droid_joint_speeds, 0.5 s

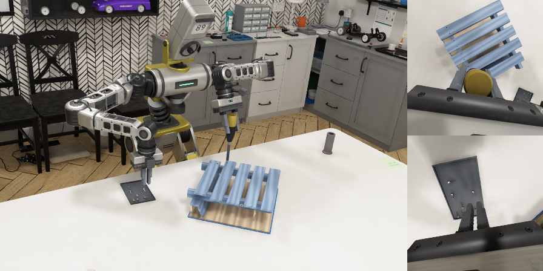R joints 63 75 -68 115 -98 88 -133, 375 -342 57, 0 0 -100, 14 99 0, 8. L joints 110 7 -88 87 -96 91 -101, 484 -38 253, 42 1 -91, 0 -100 -1, 36. Torso joints 317. Base. Camera 1645 -1066 944, -72 55 -42, 58 81 7

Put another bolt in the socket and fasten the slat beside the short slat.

[0.00, 0.00, 0.00, 0.00, 0.00, 0.00, 0.00, 0.92, -0.05, 0.00, -0.04, 0.05, -0.05, -0.04, 0.06, 0.76, 0.000, 0.000, 0.000, 0.000]
